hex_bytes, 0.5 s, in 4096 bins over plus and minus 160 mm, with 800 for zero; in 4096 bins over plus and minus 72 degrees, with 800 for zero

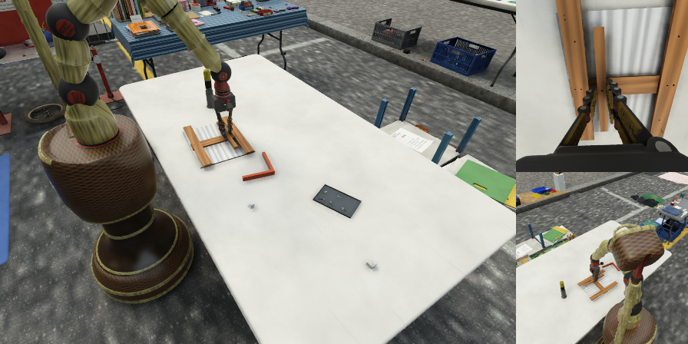R -148 771 1116, 0 100 -1, -90 0 -43, 18. Base. Camera 814, 0 68 74, 100 1 0

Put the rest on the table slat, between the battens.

7FB7FD821800800800E85800800800
